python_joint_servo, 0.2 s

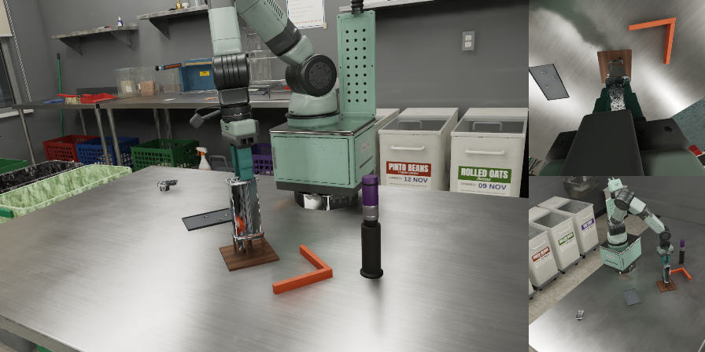R joints 38 35 46 123 -40 37 -108, 396 -26 204, 1 3 -100, 58 81 3, 27. Camera 1164 505 480, -81 -50 -29, -50 86 -9
arm.servo_j([0.656, 0.617, 0.805, 2.145, -0.698, 0.649, -1.890])
arm.gripper.move(0.027)

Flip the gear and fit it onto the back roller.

arm.gripper.move(0.042)
